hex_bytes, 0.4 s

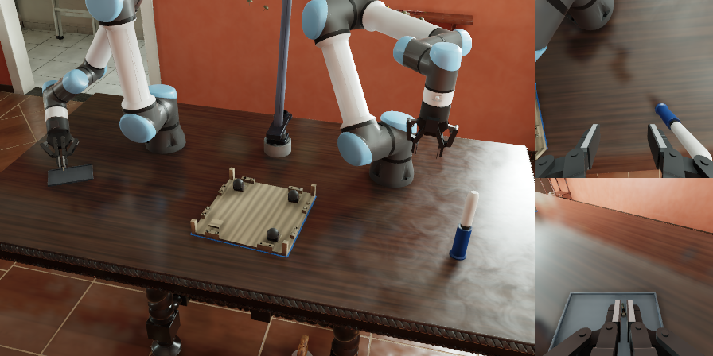R -693 1016 1602, 23 58 -78, -96 0 -28, 6. L 448 799 1325, 0 100 0, 94 0 -33, 56. Camera 1075, 0 56 83, 100 -1 0

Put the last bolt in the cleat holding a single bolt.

9E659B923A856545E3F0A80180180080080080058F
